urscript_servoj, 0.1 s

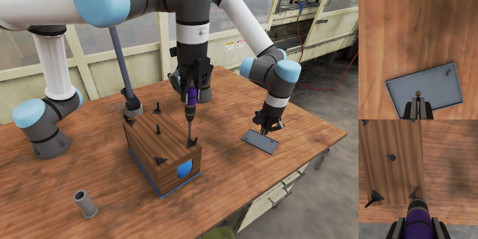R joints 37 19 66 85 90 35, 483 67 1118, 0 1 -100, -3 100 1, 34. L joints -14 8 120 128 93 78, 546 411 862, -2 5 -100, -100 -3 2, 2. Camera 861 -183 1394, -67 38 -64, 50 87 -2
servoj([0.6435, 0.3369, 1.1476, 1.4825, 1.5623, 0.6150]) # right
rq_move(155) # right
servoj([-0.2359, 0.1472, 2.0864, 2.2293, 1.6220, 1.3675]) # left
rq_move(250) # left

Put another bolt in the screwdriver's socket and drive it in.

servoj([0.6438, 0.3357, 1.1562, 1.4915, 1.5630, 0.6156]) # right
rq_move(184) # right
servoj([-0.2576, 0.0627, 2.0973, 2.0860, 1.4617, 1.3045]) # left
rq_move(255) # left
